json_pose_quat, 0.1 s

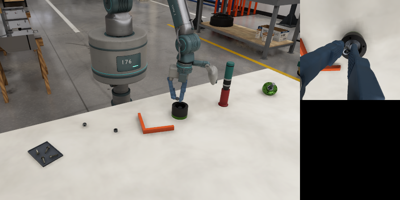R 583 61 87, -4 -6 -100, 60 80 -7, 15. Base. Camera 1380 -500 635, -77 40 -50, 46 89 1
{"arm": {"position": [0.583, 0.061, 0.087], "rotation": [0.011, -0.318, -0.948, 0.033], "gripper": 0.015}, "base": [0.000, 0.000, 0.000]}

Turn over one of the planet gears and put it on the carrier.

{"arm": {"position": [0.587, 0.060, 0.080], "rotation": [0.007, -0.319, -0.947, 0.033], "gripper": 0.009}}
